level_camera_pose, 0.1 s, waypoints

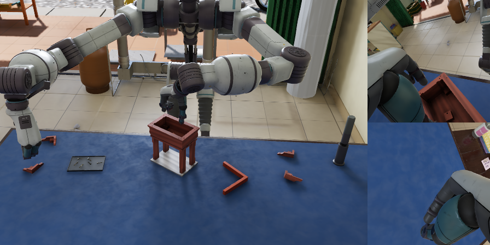R -515 772 1003, -34 89 30, 43 43 -80, 0, tips 21 46 153, 25 71 155, 8 55 93. L -42 793 1264, -2 100 7, 68 6 -73, 54, tips 22 -8 153, 22 -112 155, 8 -55 93. Base. Camera 1803, 0 55 83, 100 0 0
R371693501466589530543543420000t500500500i500500500m500500500 L489698566498600507568506427054t500500500i500500500m500500500 B500500500

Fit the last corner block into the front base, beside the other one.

R371693501466589530543543421000t500501500m500499501 L489699566498600507568506427047t500494496i500506500m500501500
